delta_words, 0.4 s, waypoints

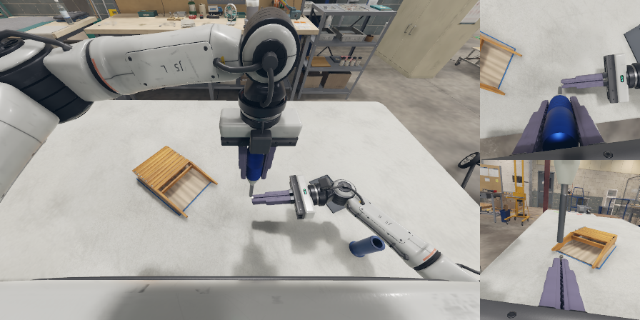R 51 490 219, -98 21 1, 2 5 100, 2. L 32 323 214, 0 100 0, 100 0 -1, 37. Base. Head 0 52. Camera 603, 0 79 62, 100 0 0

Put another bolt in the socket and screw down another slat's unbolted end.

R left 5 up 3 tipaway 3 ccw 1 tipleft 1 close 2 L right 2 down 5 near 2 tipaway 0 close 37 B500500500 E500501
